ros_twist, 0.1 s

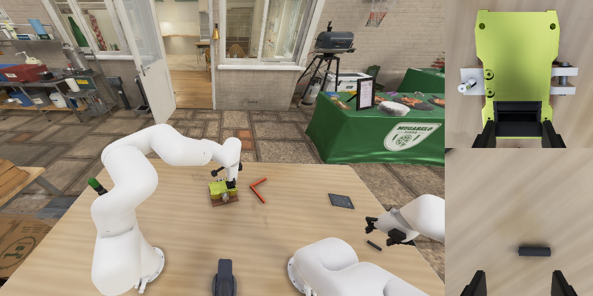R 197 -683 89, -1 0 -100, -63 -78 1, 66. L 440 -17 126, 0 1 -100, 96 29 0, 48. Camera -76 4 816, 75 4 -66, 5 -100 0

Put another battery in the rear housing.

right_twist: {linear: {x: 0.000, y: 0.000, z: 0.000}, angular: {x: 0.00, y: 0.00, z: 0.00}}
right_gripper: {position: 0.066}
left_twist: {linear: {x: -0.004, y: -0.006, z: -0.024}, angular: {x: 0.00, y: 0.00, z: 0.00}}
left_gripper: {position: 0.038}
